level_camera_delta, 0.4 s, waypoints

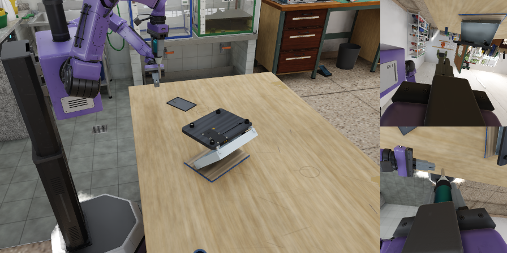R -148 441 1272, -7 100 -6, 58 -1 -82, 35. L -168 608 1312, 17 25 -95, 98 -1 18, 2. Base. Camera 827, -1 55 84, 100 1 0

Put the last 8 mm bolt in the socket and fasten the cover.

R484495518501500500465 L501498488497499501498 B500500500
